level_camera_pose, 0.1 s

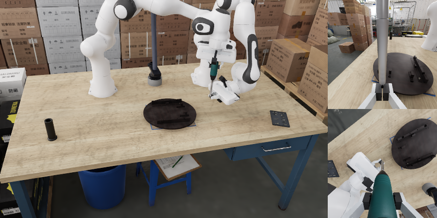R 290 630 1366, 0 100 0, -96 0 26, 36. L 301 820 1371, -90 14 -41, -42 0 91, 2. Camera 961, 2 56 83, 100 -4 0
R573657591500600500404500526036 L575705593410514459458500591002

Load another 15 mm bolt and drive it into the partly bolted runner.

R573658591500600500404500526027 L575705593410514459458500591016
